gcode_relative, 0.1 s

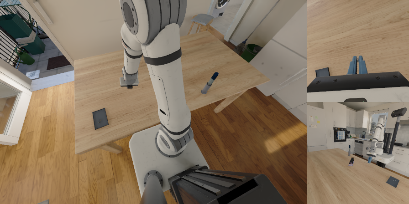R 502 122 912, 41 12 -90, -11 -98 -18, 5. Base. Camera -13 126 1504, 48 -18 -86, -35 -94 0

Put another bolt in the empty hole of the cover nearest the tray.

G91 G1 X3.0 Y-21.1 Z1.2 A0.8 B2.6 C-3.1 S4.4
